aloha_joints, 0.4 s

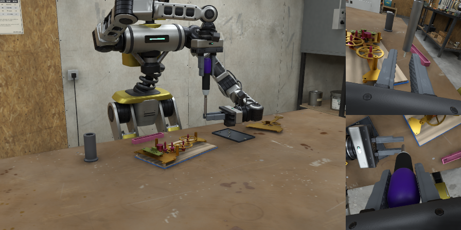R joints 113 4 -104 74 -64 85 66, 458 34 265, -1 0 -100, 0 -100 0, 34. L joints 33 22 -35 61 -54 83 -98, 458 44 93, -17 -99 0, -99 17 0, 20. Torso joints 381. Base. Camera 1567 -702 450, -85 46 -25, 47 88 -1
[0.584, 0.375, -0.615, 1.061, -0.937, 1.446, -1.715, 0.18, 1.976, 0.066, -1.819, 1.291, -1.118, 1.490, 1.155, 0.31, 0.381, 0.000, 0.000, 0.000]

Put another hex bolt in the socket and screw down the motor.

[0.587, 0.385, -0.617, 1.066, -0.940, 1.446, -1.704, 0.15, 1.980, 0.069, -1.816, 1.290, -1.115, 1.495, 1.152, 0.00, 0.382, 0.000, 0.000, 0.000]
